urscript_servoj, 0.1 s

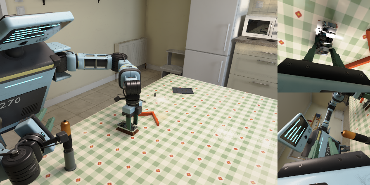R joints 110 31 -71 63 -10 101 -21, 520 -119 1055, -64 76 6, 33 35 -88, 30. L joints 116 57 -91 100 -94 84 -134, 526 329 802, 1 0 -100, -6 100 0, 49. Torso joints 332. Base. Camera 1113 -455 1429, -52 74 -41, 81 59 3
servoj([1.9277, 0.5442, -1.2353, 1.0941, -0.1744, 1.7566, -0.3622]) # right
rq_move(186) # right
servoj([2.0269, 0.9987, -1.5927, 1.7411, -1.6439, 1.4626, -2.3347]) # left
rq_move(142) # left
set_torso([0.332])
set_base([0.000, 0.000, 0.0000])

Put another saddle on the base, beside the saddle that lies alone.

servoj([2.0283, 1.0001, -1.5916, 1.7444, -1.6432, 1.4638, -2.3326]) # left
rq_move(156) # left
